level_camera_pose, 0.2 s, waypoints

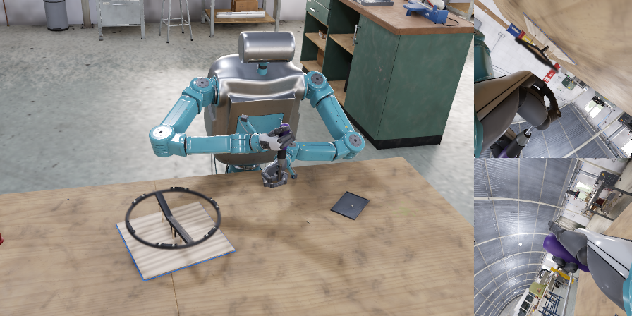R 242 749 1422, 89 -40 22, 22 -5 -97, 0, tips 67 95 78, 21 31 75, 5 28 63. L 194 958 1400, 23 -7 -97, 96 -12 24, 0, tips 18 -41 106, 20 -52 107, 6 -45 62. Base. Camera 1093, 3 52 85, 100 -5 0
R560687605589460522522495403000t500500500i500500500m500500500 L548739600523493403596488524000t500500500i500500500m500500500 B500500500

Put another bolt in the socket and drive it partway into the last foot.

R560687606589460522522494403000t497500502i501500490m501505494 Lt500497498i500503499 B472453500
